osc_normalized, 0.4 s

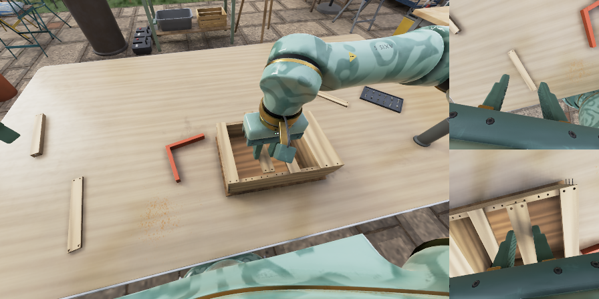R 386 -152 119, 0 -1 -100, 4 100 -1, 27. L 452 328 246, 0 0 -100, -50 -86 0, 48. Base. Head -12 57. Camera 199 -14 459, 53 -11 -84, -21 -98 0

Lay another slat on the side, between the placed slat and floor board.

[-0.001, 0.003, -0.108, 0.001, 0.000, 0.007, 0.68, 0.000, 0.000, 0.000, 0.000, 0.000, 0.000, 0.12, 0.000, 0.000, 0.000, 0.000, 0.000]
